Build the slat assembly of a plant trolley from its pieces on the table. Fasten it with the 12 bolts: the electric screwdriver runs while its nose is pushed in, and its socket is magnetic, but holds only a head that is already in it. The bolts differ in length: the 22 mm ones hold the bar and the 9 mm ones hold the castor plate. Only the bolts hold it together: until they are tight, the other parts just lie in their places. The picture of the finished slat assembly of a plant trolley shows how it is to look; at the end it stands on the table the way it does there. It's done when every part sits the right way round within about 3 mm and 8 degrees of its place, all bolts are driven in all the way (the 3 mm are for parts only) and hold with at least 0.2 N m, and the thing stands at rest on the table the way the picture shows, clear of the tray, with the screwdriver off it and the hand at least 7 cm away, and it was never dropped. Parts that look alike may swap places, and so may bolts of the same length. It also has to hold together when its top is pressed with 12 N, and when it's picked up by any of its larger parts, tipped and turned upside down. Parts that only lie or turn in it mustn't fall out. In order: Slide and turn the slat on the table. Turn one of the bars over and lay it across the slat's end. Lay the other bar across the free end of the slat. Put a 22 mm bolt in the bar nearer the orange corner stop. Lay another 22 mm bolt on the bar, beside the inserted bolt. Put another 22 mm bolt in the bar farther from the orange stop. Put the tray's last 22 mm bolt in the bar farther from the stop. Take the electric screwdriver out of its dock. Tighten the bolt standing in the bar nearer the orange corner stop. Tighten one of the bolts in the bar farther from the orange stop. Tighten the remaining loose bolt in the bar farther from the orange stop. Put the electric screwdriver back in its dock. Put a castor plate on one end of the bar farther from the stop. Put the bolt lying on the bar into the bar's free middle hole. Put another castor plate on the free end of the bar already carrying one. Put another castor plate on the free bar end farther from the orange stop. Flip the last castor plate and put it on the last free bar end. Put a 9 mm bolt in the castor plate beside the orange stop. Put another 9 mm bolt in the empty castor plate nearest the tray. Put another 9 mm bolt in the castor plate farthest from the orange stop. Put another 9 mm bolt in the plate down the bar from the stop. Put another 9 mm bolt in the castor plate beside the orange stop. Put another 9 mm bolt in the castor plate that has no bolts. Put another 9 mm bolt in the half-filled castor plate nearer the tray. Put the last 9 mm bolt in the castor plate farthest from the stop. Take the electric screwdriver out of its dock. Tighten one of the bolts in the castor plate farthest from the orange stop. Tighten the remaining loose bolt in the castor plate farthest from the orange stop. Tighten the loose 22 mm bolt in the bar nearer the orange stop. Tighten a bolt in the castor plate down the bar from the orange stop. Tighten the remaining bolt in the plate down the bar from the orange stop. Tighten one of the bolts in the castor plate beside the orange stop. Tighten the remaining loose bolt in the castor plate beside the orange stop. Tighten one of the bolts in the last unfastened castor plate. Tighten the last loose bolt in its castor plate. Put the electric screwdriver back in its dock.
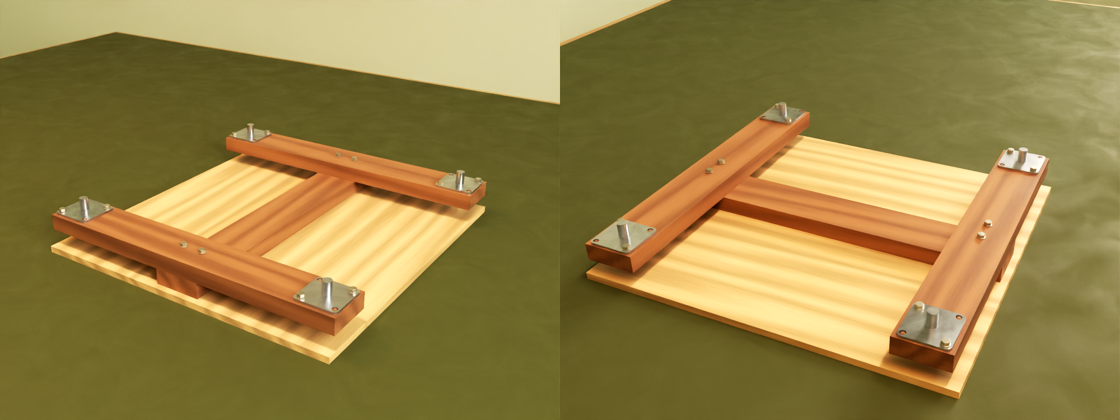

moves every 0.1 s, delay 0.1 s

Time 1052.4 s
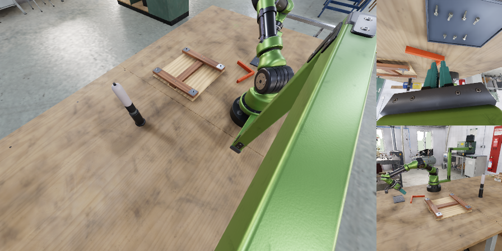C562 R603614425466576444591511460010e569544407

R510505507495507495500
R504504503498503498500
hold
hold
R500500500
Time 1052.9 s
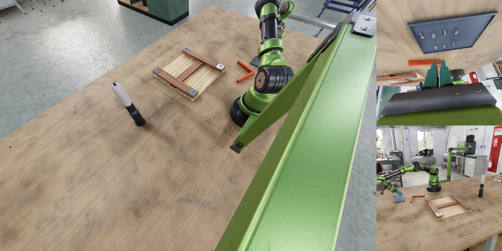C562 R608616429465574443585499447010e576551410

hold
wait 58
R500504500499501501500
R499509500497501503500
R499515500494500504500
R500519501492500505500
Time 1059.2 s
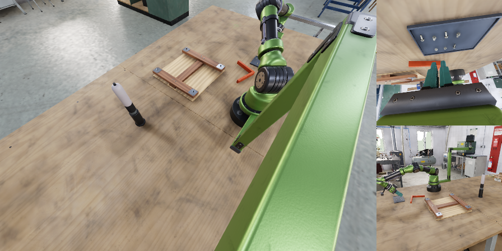C562 R608619429463571441585500447010e577552410

R500518501494501504500
R500515500497500502500
R500511500498500501500
R500507500
hold
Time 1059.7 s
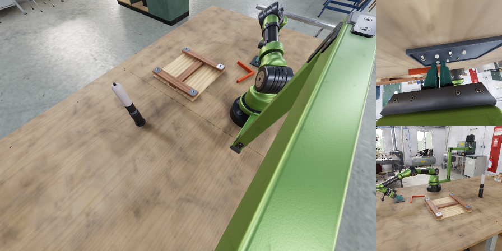C562 R608627429459564435585500447010e585562412

hold
R500501500500500500490
hold
hold
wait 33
R500498500501500500500
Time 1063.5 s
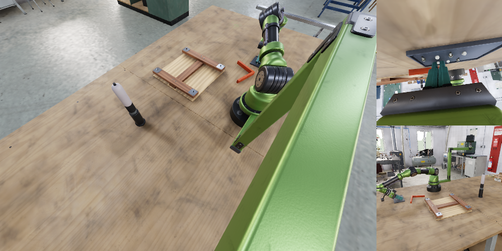C562 R608627430459564435585500447006e585562412

R500494500501499500500
R496490504503496502500
R490488508506492505500
R483488513510487508500
R476489518513482511500
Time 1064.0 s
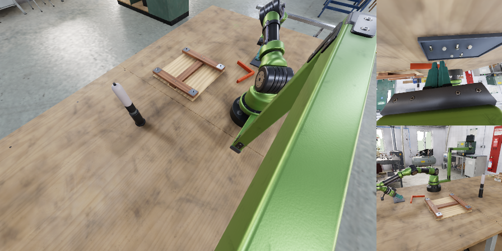C562 R605622432461566436589508455006e583558411

R470492522516477514500
R465494525518474516500
R463496525518473517500
R462497524518472516500
R459497522517472516500
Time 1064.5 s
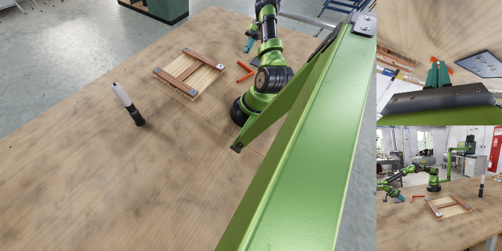C562 R587619444470576442591541506006e575553410

R456497520517471517500
R455497517517471517500
R454497515516470516500
R452497513516470516500
R451495513516470516500
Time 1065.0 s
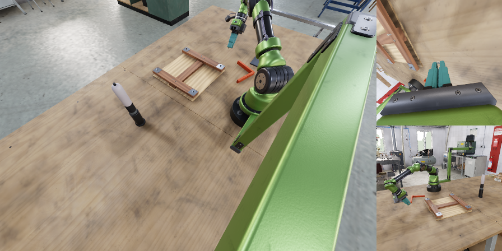C562 R562618454475584451554553565006e565549409

R450495510515469516500
R449496507515469516500
R448496505515469516500
R448496505515469516500
R447496503514469515500
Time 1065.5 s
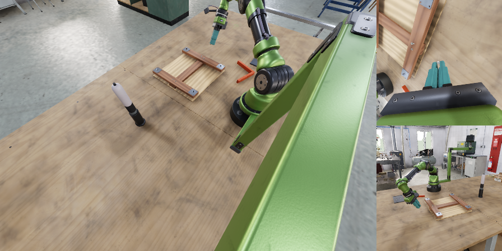C562 R534615459475589462490537592006e556546406

R447496500514470514500
R451498497513472514500
R458500495511475513500
R468505495509481509500
R477508495506487506500
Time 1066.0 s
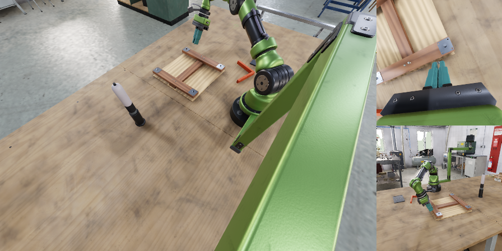C562 R508614458470590468438507578006e548546404

R487508497503493504500
R495508499502497502500
R499506500
hold
hold
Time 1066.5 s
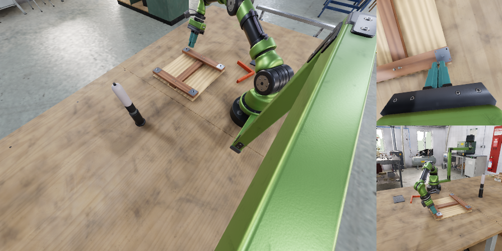C562 R503618457469590470430500571006e546546403

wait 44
R499502499
R498504499
R498505500
R499504501
R499502500
